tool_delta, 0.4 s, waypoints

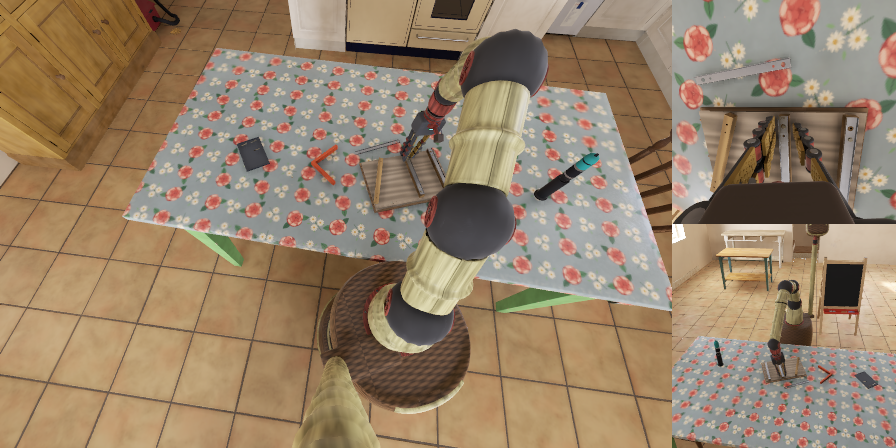R 283 813 656, -18 98 -4, 96 18 22, 28. Base. Camera 1623, 0 92 40, 100 0 0

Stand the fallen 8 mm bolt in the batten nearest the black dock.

R499499471500500500500 B500500500
